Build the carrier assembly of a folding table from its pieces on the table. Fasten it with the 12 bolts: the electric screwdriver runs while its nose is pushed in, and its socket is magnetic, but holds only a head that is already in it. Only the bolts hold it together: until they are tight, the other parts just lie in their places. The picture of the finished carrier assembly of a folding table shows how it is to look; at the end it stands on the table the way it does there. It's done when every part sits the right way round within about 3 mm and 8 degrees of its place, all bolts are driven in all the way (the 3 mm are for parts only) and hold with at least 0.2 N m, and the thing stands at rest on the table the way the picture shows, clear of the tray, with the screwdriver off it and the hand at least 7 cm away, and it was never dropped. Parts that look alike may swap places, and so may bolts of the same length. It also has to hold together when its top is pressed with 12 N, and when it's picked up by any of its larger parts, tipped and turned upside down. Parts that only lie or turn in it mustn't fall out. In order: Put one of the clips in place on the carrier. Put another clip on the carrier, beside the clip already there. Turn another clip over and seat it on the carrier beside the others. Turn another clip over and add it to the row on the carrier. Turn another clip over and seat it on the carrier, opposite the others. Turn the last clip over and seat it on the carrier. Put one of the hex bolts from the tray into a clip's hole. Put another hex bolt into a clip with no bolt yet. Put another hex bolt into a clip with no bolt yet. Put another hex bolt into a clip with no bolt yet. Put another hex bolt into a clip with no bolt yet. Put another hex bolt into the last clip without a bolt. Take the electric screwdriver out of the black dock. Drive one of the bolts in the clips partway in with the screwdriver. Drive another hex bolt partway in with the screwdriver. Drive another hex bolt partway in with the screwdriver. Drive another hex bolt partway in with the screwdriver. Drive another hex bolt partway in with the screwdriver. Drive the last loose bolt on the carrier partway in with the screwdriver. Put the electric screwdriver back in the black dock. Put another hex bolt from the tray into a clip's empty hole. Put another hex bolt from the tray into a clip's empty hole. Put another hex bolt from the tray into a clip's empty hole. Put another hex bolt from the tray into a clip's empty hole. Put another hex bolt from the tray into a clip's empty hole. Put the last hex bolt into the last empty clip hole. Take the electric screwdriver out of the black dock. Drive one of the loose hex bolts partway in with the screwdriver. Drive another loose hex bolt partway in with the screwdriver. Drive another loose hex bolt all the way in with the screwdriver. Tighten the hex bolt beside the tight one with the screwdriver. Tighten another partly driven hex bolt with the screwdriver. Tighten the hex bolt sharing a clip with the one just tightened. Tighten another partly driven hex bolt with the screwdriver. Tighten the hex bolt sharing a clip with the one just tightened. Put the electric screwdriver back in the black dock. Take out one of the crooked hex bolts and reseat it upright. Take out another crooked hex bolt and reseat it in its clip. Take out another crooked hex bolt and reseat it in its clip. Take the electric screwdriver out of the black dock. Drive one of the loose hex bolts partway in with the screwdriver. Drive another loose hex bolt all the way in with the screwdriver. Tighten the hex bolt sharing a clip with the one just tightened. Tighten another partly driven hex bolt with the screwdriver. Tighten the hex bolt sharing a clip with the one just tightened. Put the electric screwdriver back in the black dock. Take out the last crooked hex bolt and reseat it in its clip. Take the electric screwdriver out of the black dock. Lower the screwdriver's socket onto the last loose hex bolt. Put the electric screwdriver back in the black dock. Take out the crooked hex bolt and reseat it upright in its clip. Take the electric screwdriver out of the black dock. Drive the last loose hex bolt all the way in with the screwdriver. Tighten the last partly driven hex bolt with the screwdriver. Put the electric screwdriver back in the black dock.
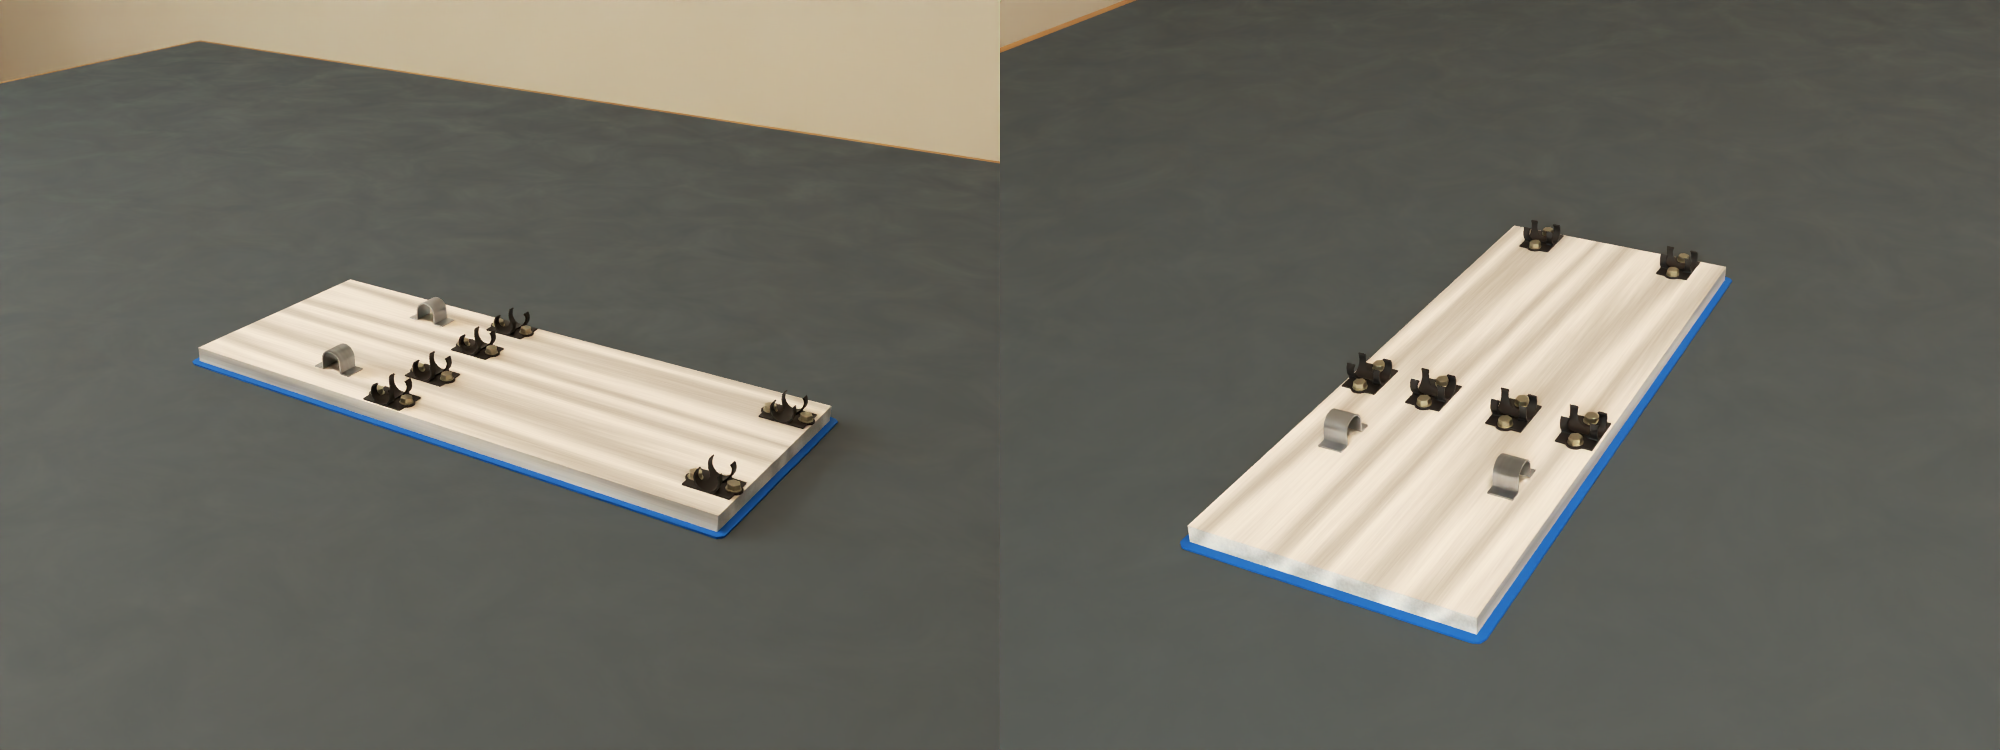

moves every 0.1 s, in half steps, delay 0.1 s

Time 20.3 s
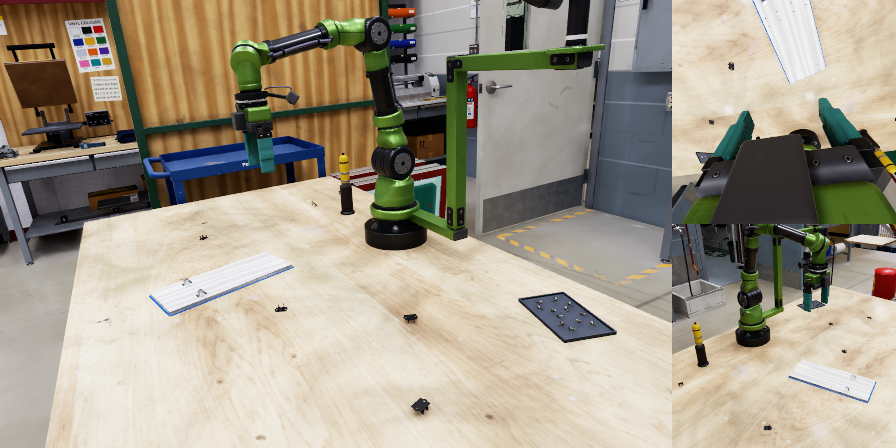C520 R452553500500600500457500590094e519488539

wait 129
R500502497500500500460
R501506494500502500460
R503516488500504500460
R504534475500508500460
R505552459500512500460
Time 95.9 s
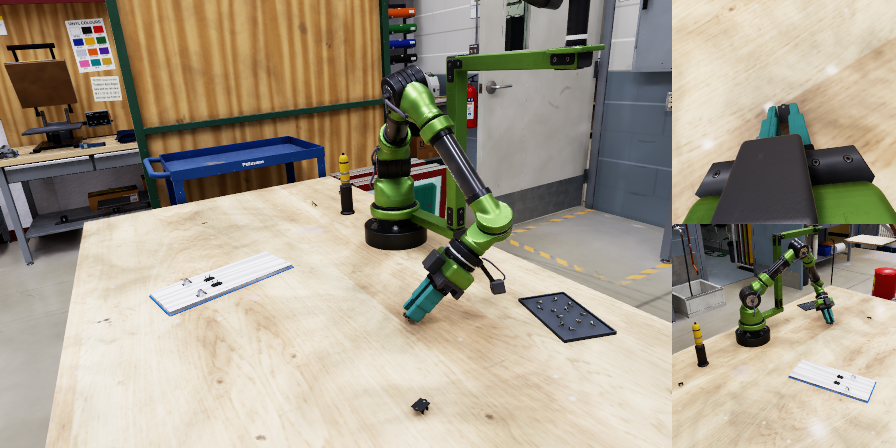C520 R523613438433574496494500600017e530514486

R477466512501510487500
R454480521501520474500
R433492531499530461500
R419498539494536455500
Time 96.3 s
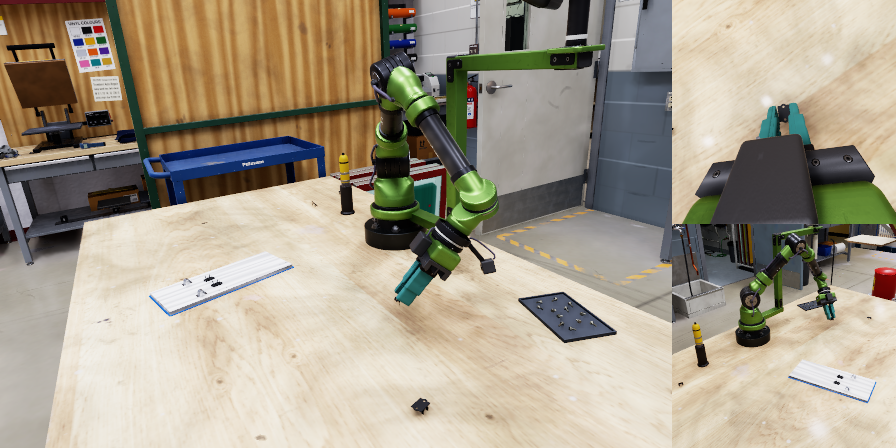C520 R516607442444583503506500600017e519507493

R413498543492538451500
R410498546488538449500
R408498547484538450500
R408498550480540452500
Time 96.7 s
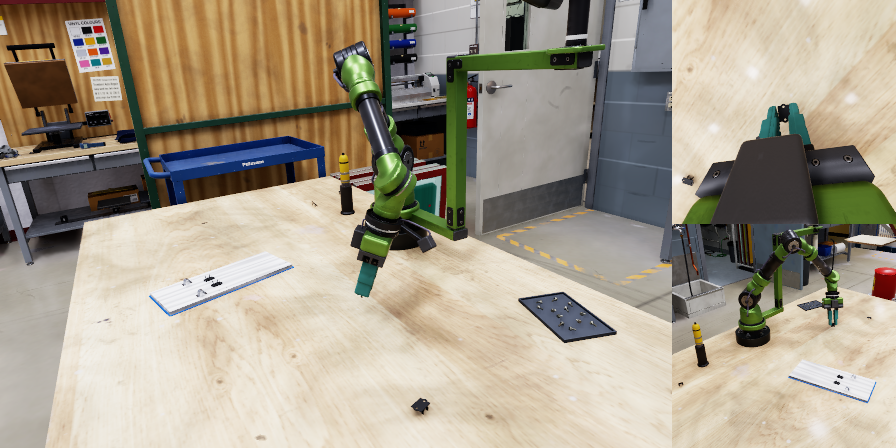C520 R500607450475596508530500595017e505502505

R410498553479540454500e422500591
R411498554474540457500
R411498557471540457500
R412500559468540459500
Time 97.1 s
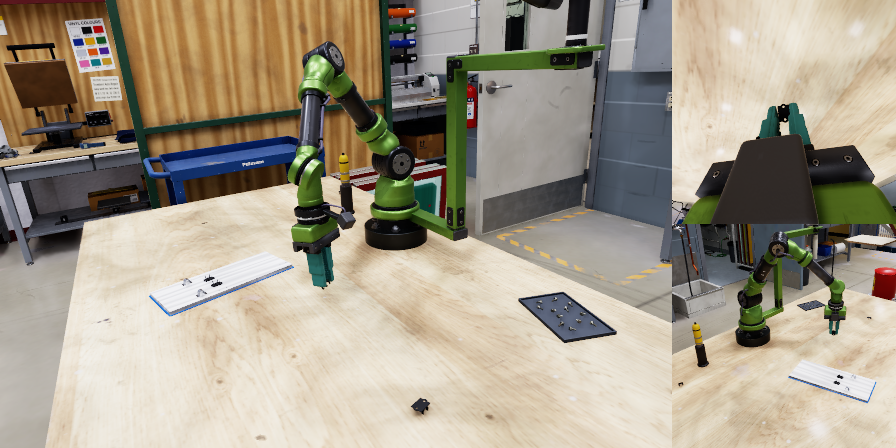C520 R478606462513599490559501581017e486502530

R413500560466540463500e434538620
R415500564463538465500
R416498568459540468500
R418498571457540472500
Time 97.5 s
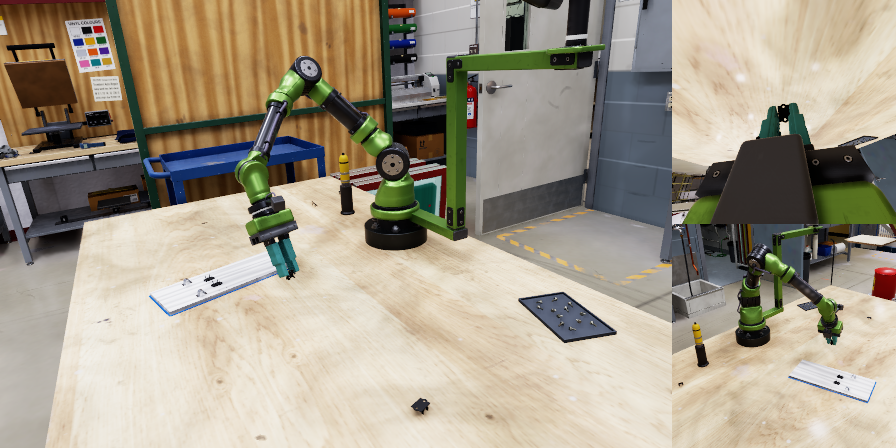C520 R460606475531585458580500560017e474512556

R420500573455540476500
R421502575455538478500e496570611
R422502576453538480500e503562586
R426502576454538484500e504542554
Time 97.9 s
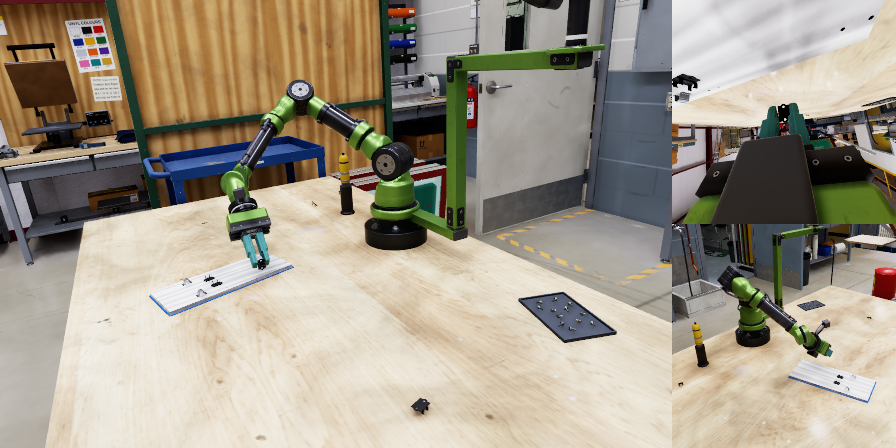C520 R443605491527560425594500535017e472527580

R430502573456536490500e501528529
R443506558465528496500e495524514
R460512541474520499500e490528510
R480522520486510498500e487524499
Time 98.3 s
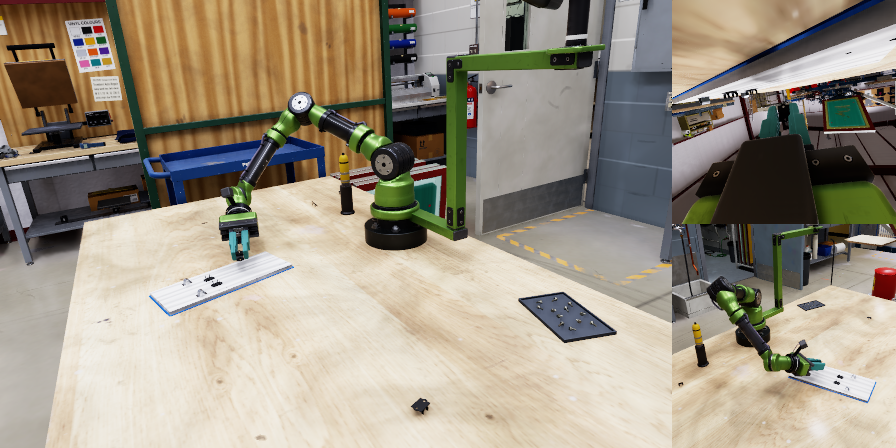C520 R429606505511534406599500511017e471533585

R493528507494504499500e485518489
R500526500
R500516500e491504487
R500508500
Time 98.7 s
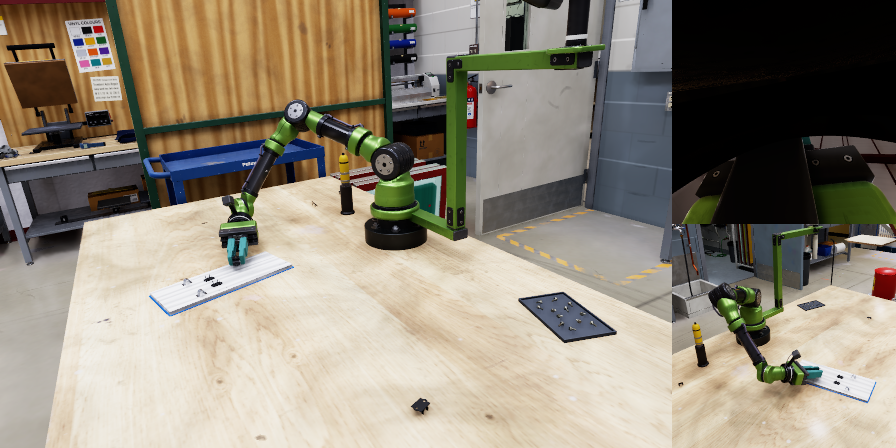C520 R427611507508529405600500508017e469536583

hold
hold
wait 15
R500502500
R499504498
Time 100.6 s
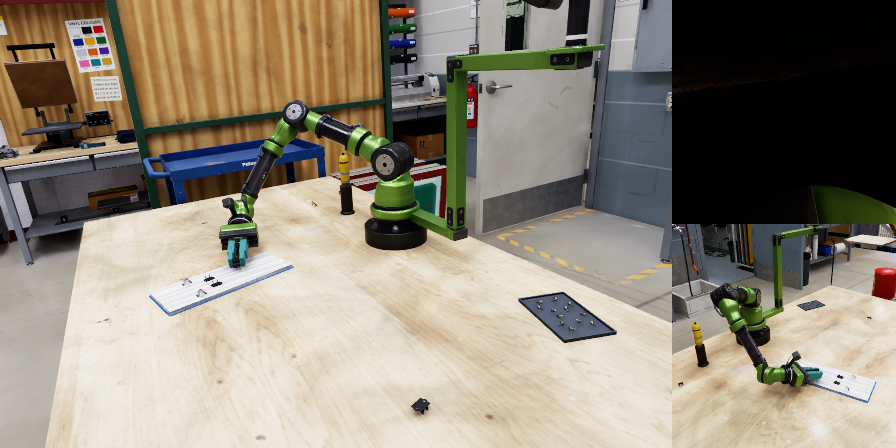C520 R428612507508529405600500508017e468536582

R499506498
R502506499
hold
hold
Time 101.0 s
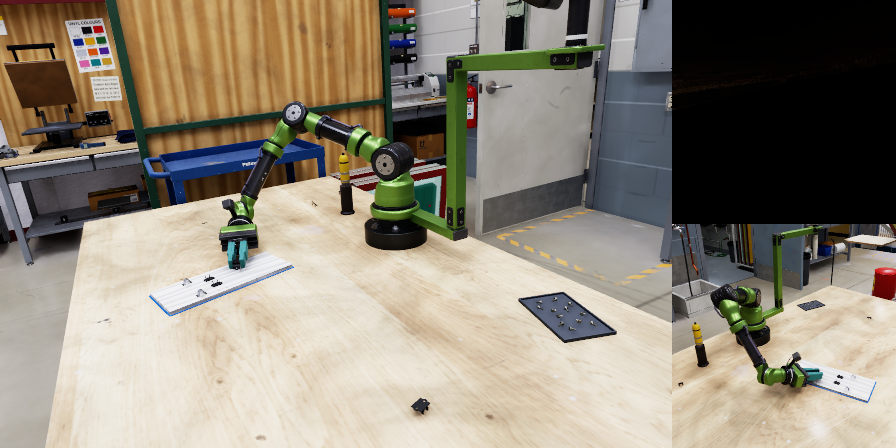C520 R428613506508529405600500508017e468536582

hold
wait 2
Re494490482
hold
R500500500500500500517
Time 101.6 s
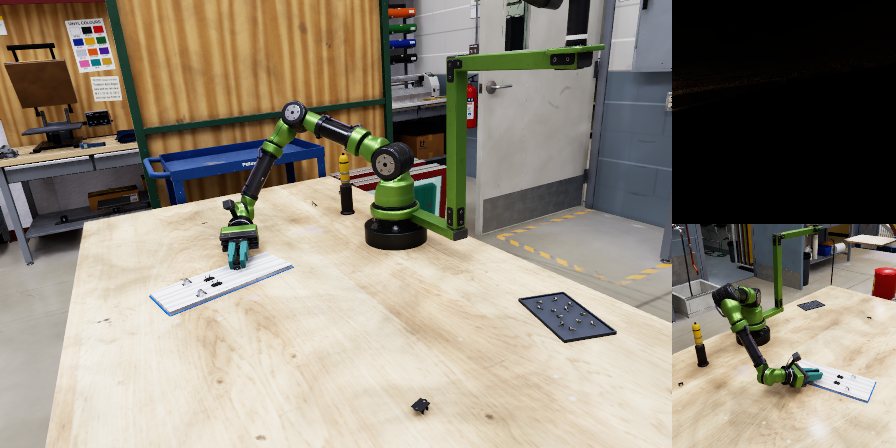C520 R428613506508529405600500508017e467535580

hold
R500500500
hold
hold
hold
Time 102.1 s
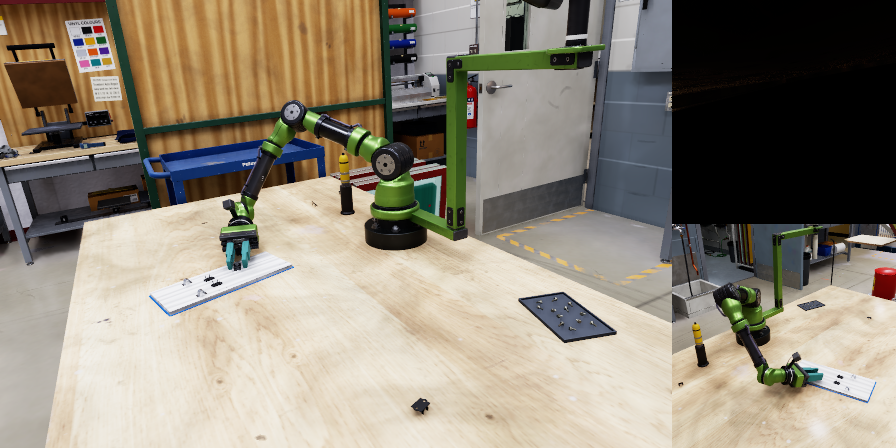C520 R428613506508529405600500508034e467535580

R500498500
R500492500
R500482500e503478483
R500470500e504464472
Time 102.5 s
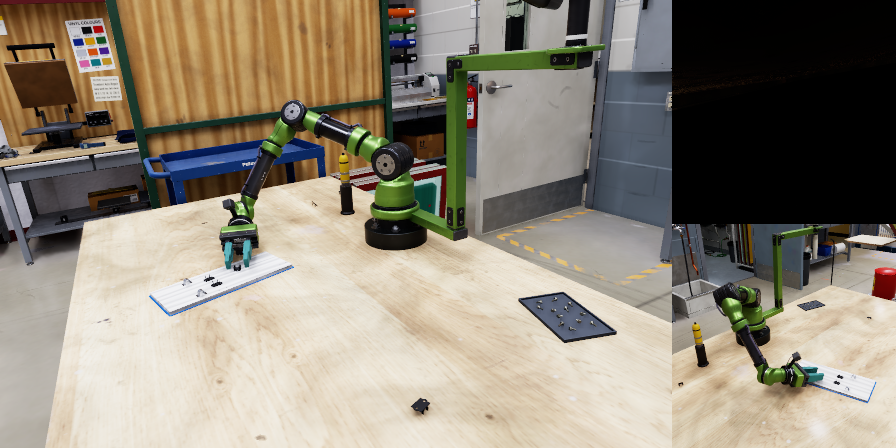C520 R428612506508529405600500508034e468533579

R500468500506500501500e507454463
R500476503516500501500
R500490503531500502500
R499502506545500504500
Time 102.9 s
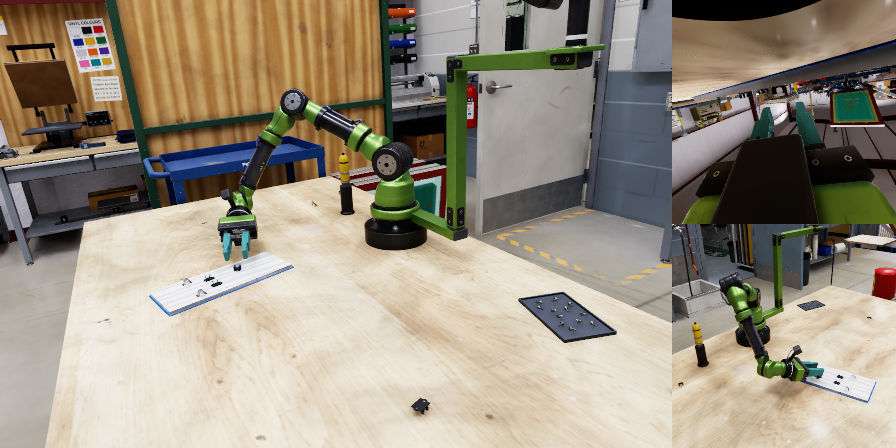C520 R428606507507537407600500508034e470522571

R501508504558500505500
R499512506567500504500
R499512506571500506500
R499510508571498506500
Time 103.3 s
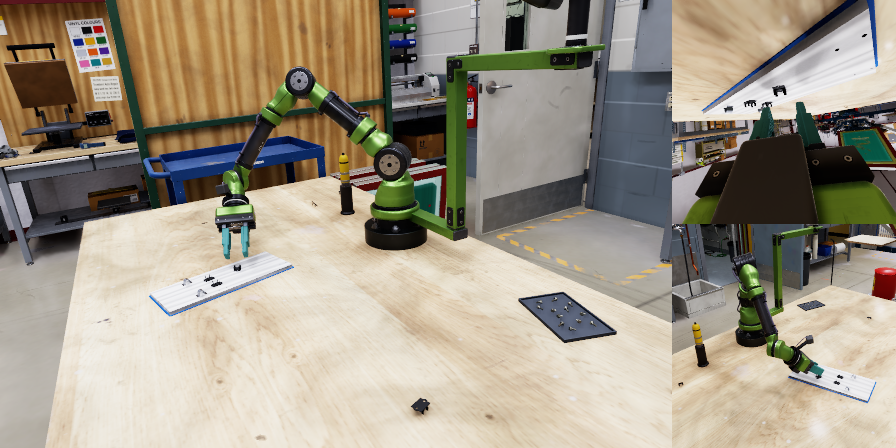C520 R428608508506573432600499508034e478508552

R499508508571500506500
R497508507569500507500
R498508504562500507500
R500506503551502505500
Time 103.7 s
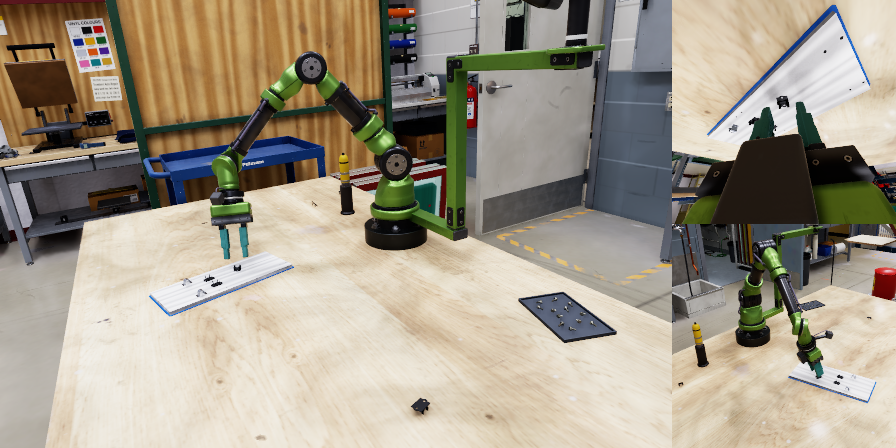C520 R427610509502597477600500509034e484503532

R498504501537502503500
R500502500521500502500
R501502502510500500500
hold
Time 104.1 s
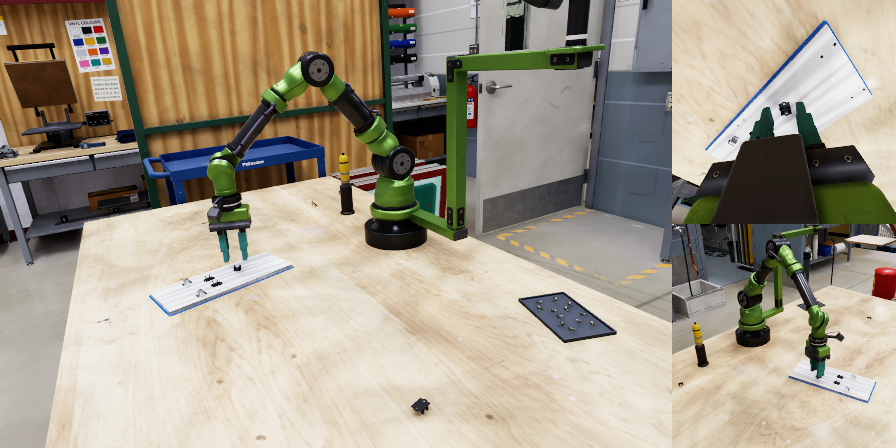C520 R427611510499600500600501509034e486504524

hold
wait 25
R499502498
R499504498500498500500
R500508497
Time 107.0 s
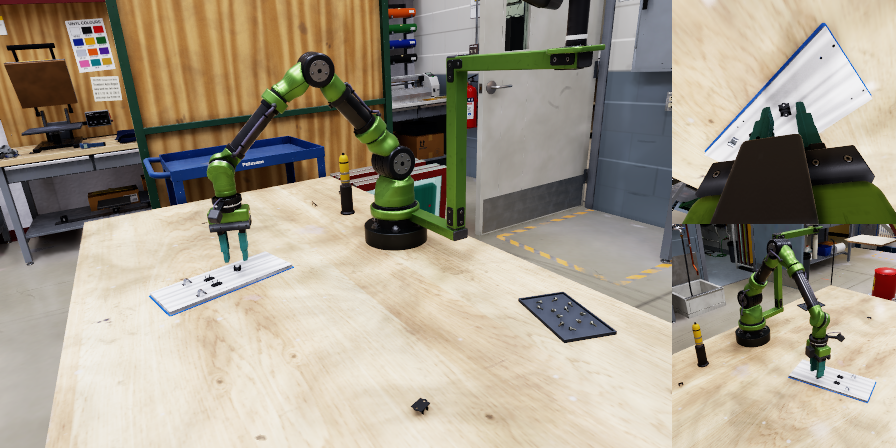C520 R427611510500600500600500508034e486504523

R500514497500496500500
R499518496
R500518497500498500500
R500516500
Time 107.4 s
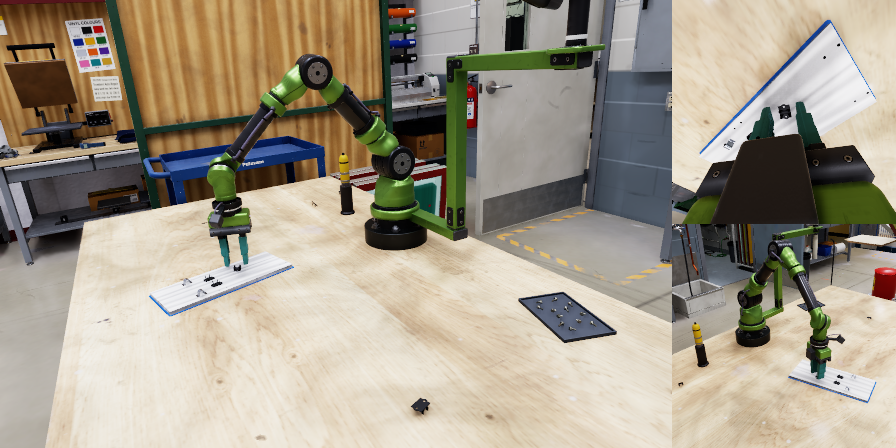C520 R427614509500600500599500511034e484506523

R500512500
R500508500
hold
R500502500
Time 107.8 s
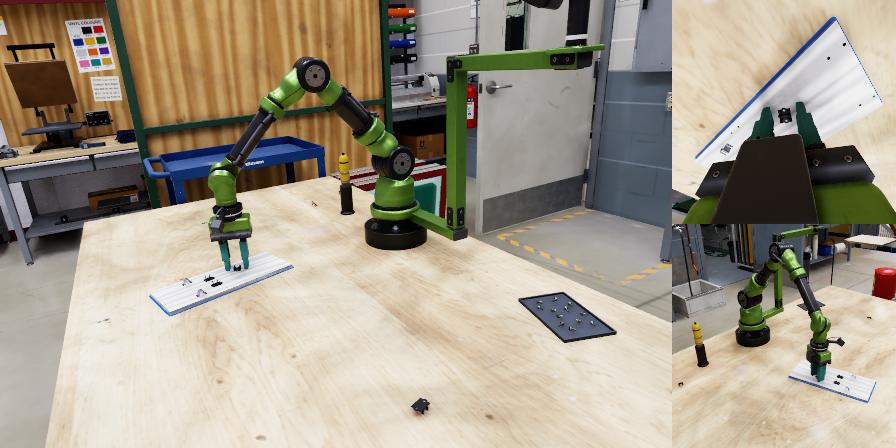C520 R427617509500600500599500511034e483507522

hold
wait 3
Re503502488
hold
hold
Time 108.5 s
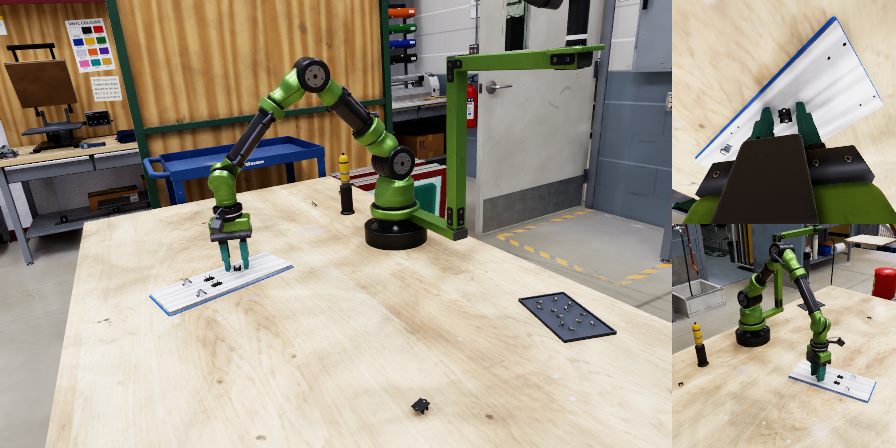C520 R427617509500600500599500511034e484507521

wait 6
R500502500500500500494
hold
hold
R500502500500500500494
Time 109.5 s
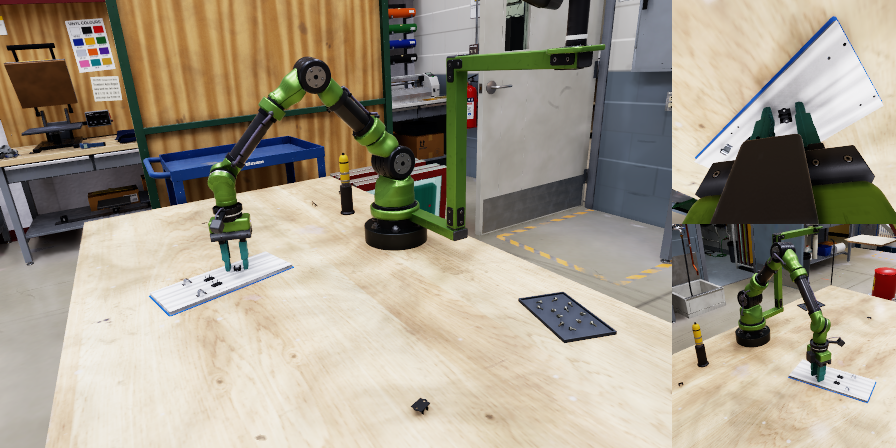C520 R427617509500600500599500511028e483507521

hold
R500502500500500500494
hold
R500502500500500500494
